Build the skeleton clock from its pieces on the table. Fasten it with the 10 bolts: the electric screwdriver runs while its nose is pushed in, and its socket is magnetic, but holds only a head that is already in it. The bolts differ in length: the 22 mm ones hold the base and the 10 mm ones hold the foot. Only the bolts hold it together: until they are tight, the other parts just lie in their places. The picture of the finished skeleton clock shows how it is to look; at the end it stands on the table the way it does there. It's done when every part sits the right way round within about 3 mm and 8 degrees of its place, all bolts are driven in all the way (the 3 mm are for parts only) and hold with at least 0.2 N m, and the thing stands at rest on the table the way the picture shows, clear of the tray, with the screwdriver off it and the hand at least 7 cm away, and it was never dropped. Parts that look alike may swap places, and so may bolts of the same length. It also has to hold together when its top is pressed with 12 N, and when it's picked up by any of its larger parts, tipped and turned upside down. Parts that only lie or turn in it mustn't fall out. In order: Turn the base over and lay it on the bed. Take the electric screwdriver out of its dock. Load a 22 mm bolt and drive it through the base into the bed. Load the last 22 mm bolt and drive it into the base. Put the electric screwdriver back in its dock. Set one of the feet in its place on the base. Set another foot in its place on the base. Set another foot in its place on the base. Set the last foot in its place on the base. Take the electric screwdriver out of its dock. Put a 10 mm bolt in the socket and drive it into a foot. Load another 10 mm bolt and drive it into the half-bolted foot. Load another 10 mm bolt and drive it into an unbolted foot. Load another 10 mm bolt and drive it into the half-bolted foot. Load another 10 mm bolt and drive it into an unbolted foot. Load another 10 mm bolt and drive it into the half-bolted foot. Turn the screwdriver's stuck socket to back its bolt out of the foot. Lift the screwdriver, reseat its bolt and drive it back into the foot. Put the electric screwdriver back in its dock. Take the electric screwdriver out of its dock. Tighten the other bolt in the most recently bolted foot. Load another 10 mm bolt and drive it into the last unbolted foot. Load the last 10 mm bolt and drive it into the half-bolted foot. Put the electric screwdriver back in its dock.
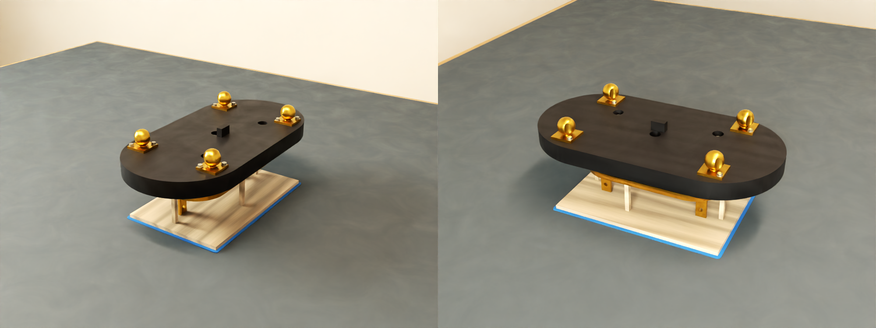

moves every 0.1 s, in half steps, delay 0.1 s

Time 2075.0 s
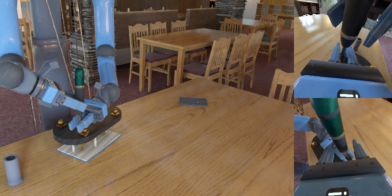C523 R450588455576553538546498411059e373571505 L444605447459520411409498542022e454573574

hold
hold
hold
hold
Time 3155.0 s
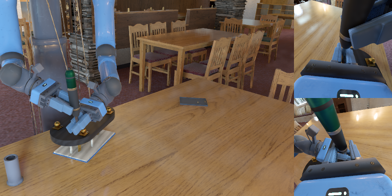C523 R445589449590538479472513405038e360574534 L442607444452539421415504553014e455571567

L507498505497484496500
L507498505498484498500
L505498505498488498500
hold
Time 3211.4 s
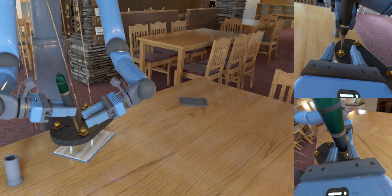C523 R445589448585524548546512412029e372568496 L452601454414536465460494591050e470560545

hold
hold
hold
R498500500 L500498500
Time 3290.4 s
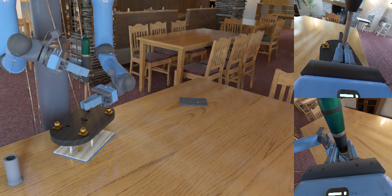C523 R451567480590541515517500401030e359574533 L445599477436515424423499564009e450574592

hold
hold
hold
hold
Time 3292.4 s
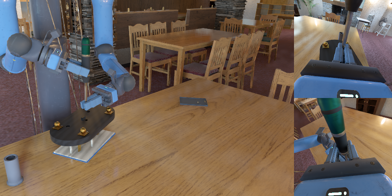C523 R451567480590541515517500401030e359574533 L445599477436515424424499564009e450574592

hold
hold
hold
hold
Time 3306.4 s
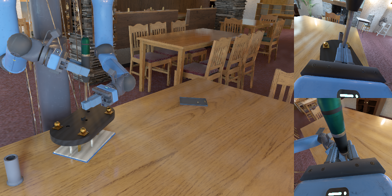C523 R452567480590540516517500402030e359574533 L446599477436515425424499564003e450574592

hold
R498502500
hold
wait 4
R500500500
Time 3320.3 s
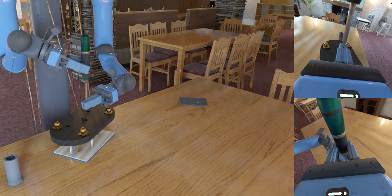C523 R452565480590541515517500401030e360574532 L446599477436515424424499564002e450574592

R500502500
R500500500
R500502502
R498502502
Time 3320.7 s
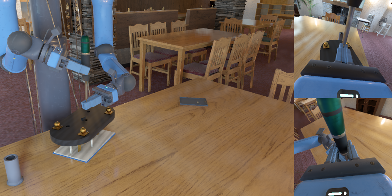C523 R452566480590541515517500401030e360574532 L446599477436515424424499564002e450574592

hold
hold
hold
hold
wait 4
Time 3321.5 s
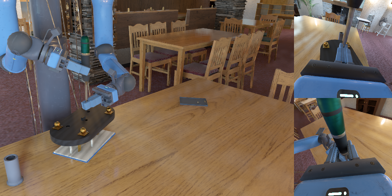C523 R452566480590541515517500401030e359574533 L446599477436515424424499564002e450574592

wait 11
R500496502
R500492502
R500490502
R498496502
hold
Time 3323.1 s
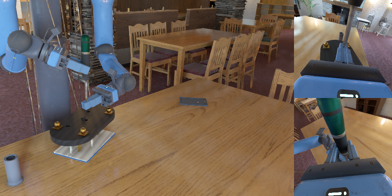C523 R452565480590541515517500401030e360574532 L446599477436515424423499564002e450574592

R498502500
R500502500
R500502500
hold
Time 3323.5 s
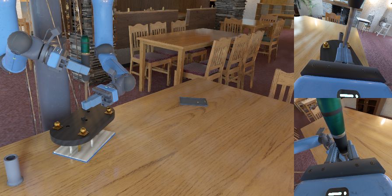C523 R452566480590541515517500401030e359574533 L446599477436515424424499564002e450574592

hold
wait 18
R500502502
R500506502
R498506502
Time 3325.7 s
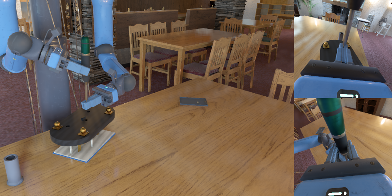C523 R452567480590541515517500401030e359574533 L446599477436515424424499564002e450574592

R498508500
R500510500
R500512500
hold
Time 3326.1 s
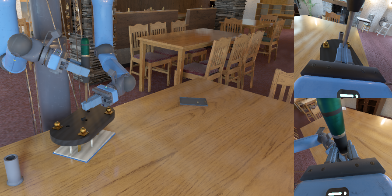C523 R451568480590541515517500401030e359574533 L446600477436515425423499564002e450574592

hold
hold
hold
hold
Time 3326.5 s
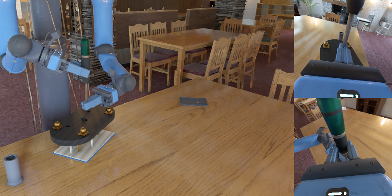C523 R451568480590540515517500401030e359574534 L446599477436515425424499564002e450574592

hold
R500500500
R500496500
hold
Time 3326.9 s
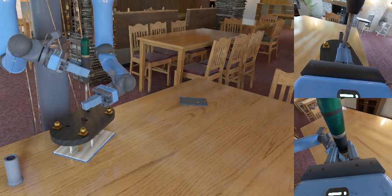C523 R451568480590540515517500401030e359574534 L446599477436515425424499565002e450574592

hold
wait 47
L500498500500500500514
R498498502 L500498500500500500509
R498496502
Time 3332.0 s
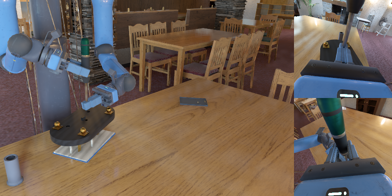C523 R451568480590540515517500401030e359574533 L446599477436515425424499564002e450574592

hold
L500498502
L506500511
L511500519
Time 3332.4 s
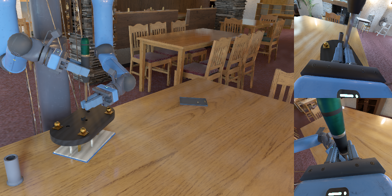C523 R451568480590541515517500401030e359574533 L446599477436515425424499564011e450574592

L515498518
L514498514
hold
hold
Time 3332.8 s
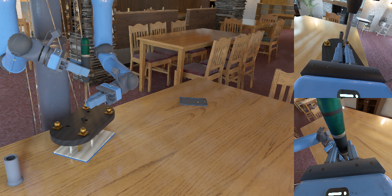C523 R451568480590541515517500401030e359574533 L449599481436515424423499564011e449574593

hold
hold
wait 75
R500496500
L503498504
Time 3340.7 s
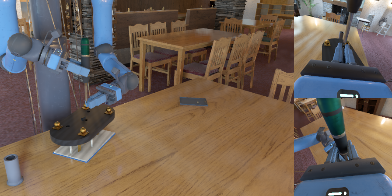C523 R451567480590541515517500401030e359574533 L449599480436515424424499564011e449574593

L515500518
L527502532
L536502539501500496500
L547504543504500489500
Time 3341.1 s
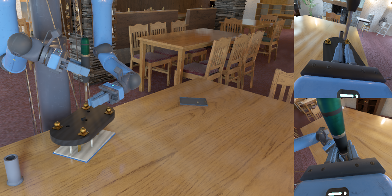C523 R451567480590541515517500401030e359574533 L452599484436515424423499564011e448574594

L562508547509498480500
L573508552514496476500
L579510555516496473500
R499498496 L581510556518496471500
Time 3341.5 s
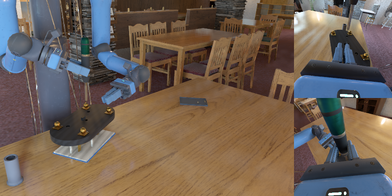C523 R451567480590541515517500401030e359574533 L465600494440528425423505563011e445574596

R499500482 L584510558518498471500
R499504466500500498500 L586512560518498473500
R497510452 L586518560518498475500
R493512444 L584520560520498475500
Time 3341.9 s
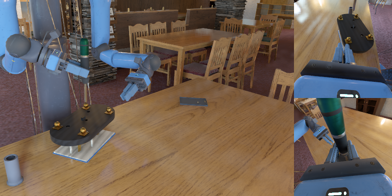C523 R451568476590540515517500401030e361574531 L483603507450549428423513563011e446574593

R491510443 L580518563520498475500
R492508447500500498500 L579516565520498475500
R494508446 L581516565521498477500
R496510448 L582516562521498479500
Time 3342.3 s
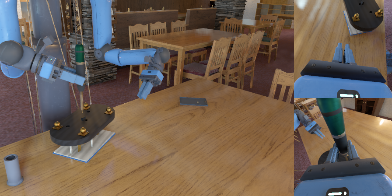C523 R450570464591539516517500401030e365574523 L501607521462567436425518563011e450574590

R500514458 L581518565523498478500
R499518468 L579518567523498480500
R497522480500502498500 L577518569522496483500
R496526488 L578518571522496483500
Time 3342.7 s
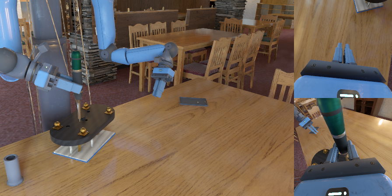C523 R450574454591539516517500402030e367573516 L518611535474581447427519565011e457574588

R497526496 L579518569524496482500
R498522500 L581518566524496484500
R500512500 L580516571522496486500
L578516575522494486503
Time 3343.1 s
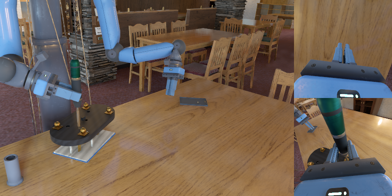C523 R449580453591538515517500401030e367573517 L535615550486591460427517566011e465573587

L580516571523494488500
R498498502 L581514566523494490500
L583514566523494492500
L583514564523492492503
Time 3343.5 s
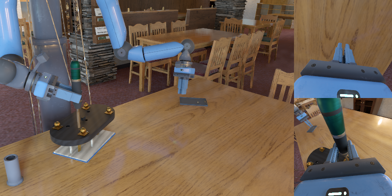C523 R449580453591539515517500401030e367573517 L552619566494597475425512565011e476571587

L581512565521492495496
L576512563519492495500
L570512560517490495500
L559516554516492498506
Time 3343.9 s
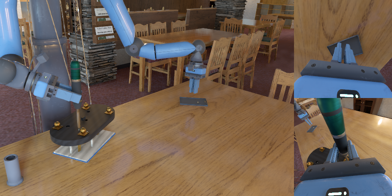C523 R449580453591539515517500401030e367573517 L569623580498599490421505561014e490565588

L540522534512496498500
L519526515506498499500
L505516505
hold
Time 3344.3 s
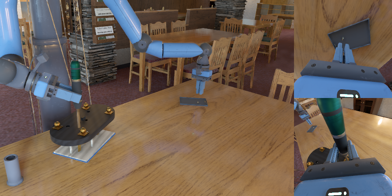C523 R449580453591539515517500401030e367573517 L578628588499600498419500558009e499561589

hold
hold
hold
hold
hold
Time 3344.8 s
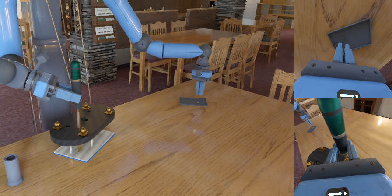C523 R449580453591539515517500401030e367573517 L578628588499600498419501558010e499561589

hold
hold
L500500500
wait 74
R498498498
R493498493500498500500
R488498488
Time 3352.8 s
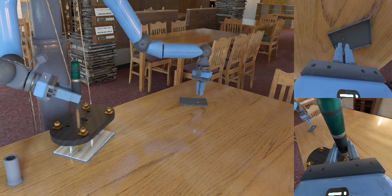C523 R449581452591539515517500401030e367573517 L578628588499600498419501558010e499561589

R487498484
R488498486
R488498488
R490498489
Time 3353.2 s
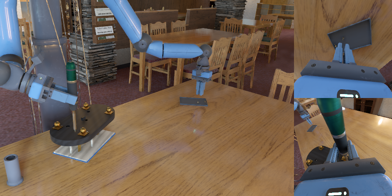C523 R446580449591539516518500402030e367573514 L578628588499600498419501558010e499561589

hold
hold
hold
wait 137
R503498504 L500508500
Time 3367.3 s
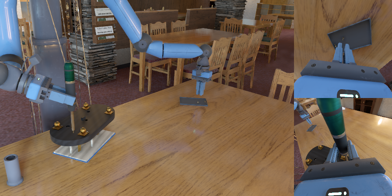C523 R446581448591539516517500402030e367573513 L578628588499600498419501558010e499561589

R508498511 L500526502500502500500
R511498517 L502536502
R511498517 L502540502
R510500515 L500534500
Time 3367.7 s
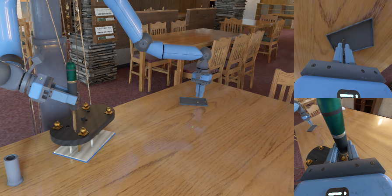C523 R447581450591539516518500402030e367573515 L578633588499600498419500559010e500560589

R508502513 L500522500
R505504507 L500512500
R501504504 L500508500
R500506502 L500506500500500498490
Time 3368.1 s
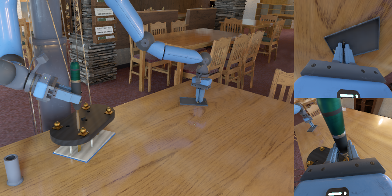C523 R449581453591539516517500402030e367573516 L579639588499600498419500559010e502559589

R500508500
R500506500
R500502500
hold
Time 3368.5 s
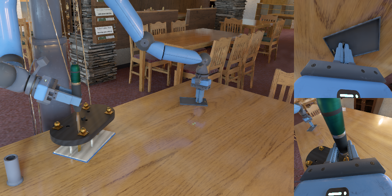C523 R449583453591539516518500402030e367573517 L579639588500600498419501559002e501559589

hold
hold
hold
hold
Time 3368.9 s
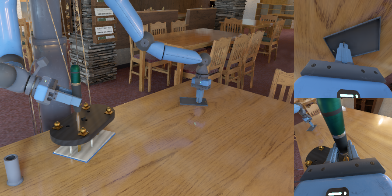C523 R449583453591539516517500402030e367573517 L579639588500600498419501559002e502559589

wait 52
R500500500
R500502500
R500502500
R500502500
R498504500
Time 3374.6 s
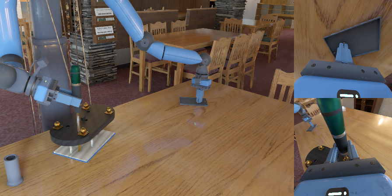C523 R449584453591539516518500402030e367573517 L579639588500600498419501559002e502559589

R498504500
hold
R500500500
hold
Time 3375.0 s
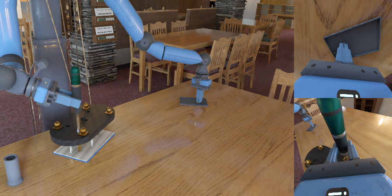C523 R449585453591538516518500402030e367573517 L579639588500600498419501559002e502559589

hold
hold
hold
hold
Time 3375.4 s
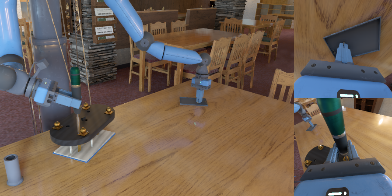C523 R449585453591539516518500402030e367573517 L579639588500600498419501559002e502559589

hold
hold
hold
hold
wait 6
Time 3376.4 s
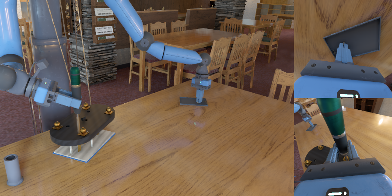C523 R449585453591539516518500402030e367573517 L579639588500600498419501559002e502559589

hold
hold
R500500500
R502502500
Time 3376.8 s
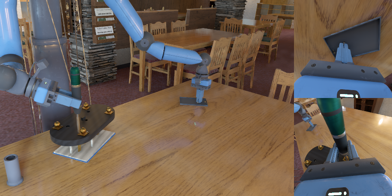C523 R449585453591539516518500402030e367573517 L579639588500600498419501559002e502559589

R500502498
R500502500
hold
hold
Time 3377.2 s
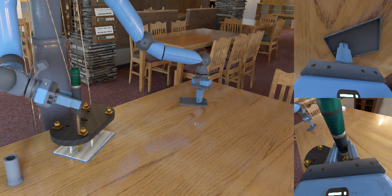C523 R449586452591538516518500402030e367573517 L579639588500600498419501559002e502559589

hold
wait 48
R500504498
R500506498
R500508500
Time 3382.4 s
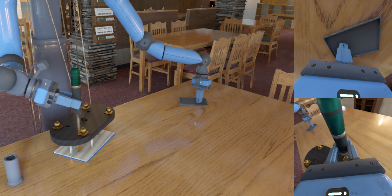C523 R449586452591538516518500402030e367573517 L579639588500600498419501559002e502559589

R500508500
R500510500
hold
R500510498
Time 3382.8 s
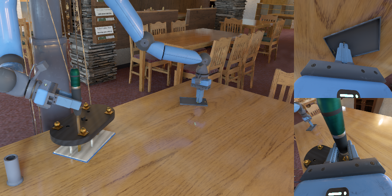C523 R449586453591538516518500402030e367573517 L579639588500600498419501559002e502559589

hold
R502510498
R502512500
hold
